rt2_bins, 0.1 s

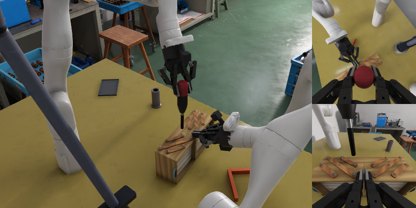R 388 -31 143, -13 92 -36, 99 14 0, 4. L 355 21 340, -20 -46 -87, -91 41 0, 35. Camera -348 -544 945, 57 56 -60, 68 -73 -4

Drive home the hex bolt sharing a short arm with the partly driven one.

0 128 128 128 128 128 128 234 128 128 128 128 128 128 194
